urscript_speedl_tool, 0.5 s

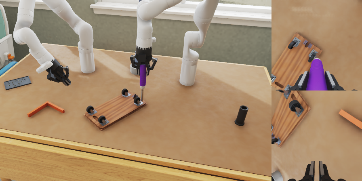R -371 743 1141, 50 86 6, -86 51 -3, 8. L 41 651 1095, -1 100 1, 98 1 -22, 37. Camera 868, 0 57 82, 100 0 0

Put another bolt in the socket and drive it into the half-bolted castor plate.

speedl(in_tool([-0.057, 0.106, -0.059, -0.18, 0.07, 0.91]), a=5) # right
rq_move(228) # right
speedl(in_tool([0.000, 0.000, 0.000, 0.00, 0.00, 0.00]), a=5) # left
rq_move(175) # left
